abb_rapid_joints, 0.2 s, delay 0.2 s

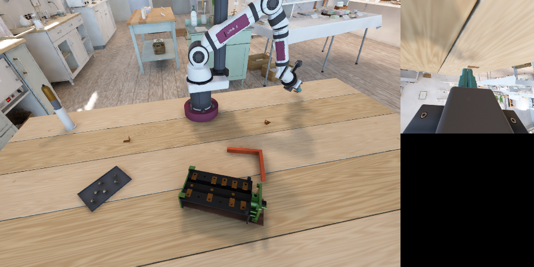R joints -81 52 110 124 45 4, -22 536 42, -33 72 -62, -91 -41 0, 0. Camera 762 -117 539, -74 10 -66, 17 98 -4
MoveAbsJ [-81.1,52.3,110.4,123.7,44.6,4.1], vmax, fine, tool0;
g_MoveTo 0.1;

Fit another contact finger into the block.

MoveAbsJ [-82.9,44.0,110.5,119.4,28.0,20.0], vmax, fine, tool0;
g_MoveTo 4.2;
